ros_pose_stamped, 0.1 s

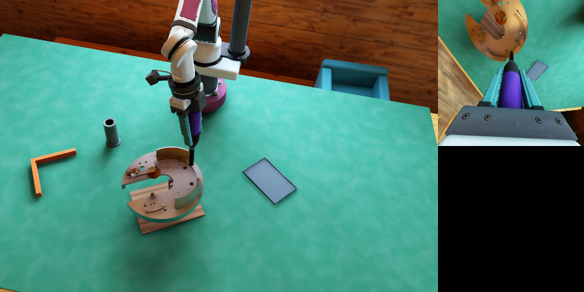R 433 54 287, 5 15 -99, -94 33 1, 35. Camera 1067 175 1042, -63 -6 -77, -18 98 7
pose: {position: {x: 0.4327, y: 0.0541, z: 0.2866}, orientation: {x: -0.576, y: 0.813, z: 0.049, w: 0.064}}
gripper: {position: 0.0346}

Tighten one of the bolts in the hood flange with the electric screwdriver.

pose: {position: {x: 0.4417, y: 0.0750, z: 0.2677}, orientation: {x: -0.571, y: 0.817, z: 0.050, w: 0.069}}
gripper: {position: 0.0000}
